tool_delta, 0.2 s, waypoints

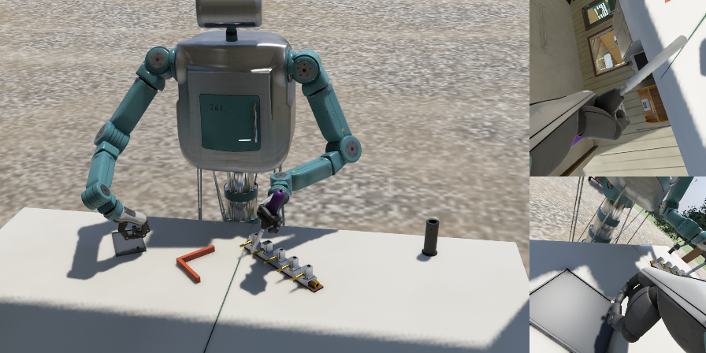R -434 1047 1727, -6 99 10, 96 3 29, 0, tips 18 40 105, 19 54 107, 7 45 63. L 27 896 1524, 42 27 -87, 78 37 50, 0, tips 35 -64 103, 20 -37 68, 5 -37 67. Base. Camera 1841, -1 43 90, 100 2 0

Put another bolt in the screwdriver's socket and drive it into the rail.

R484519493500508531500t501504498i501496498m500500500 L532483478496515484500t499498499i501492489m501490489
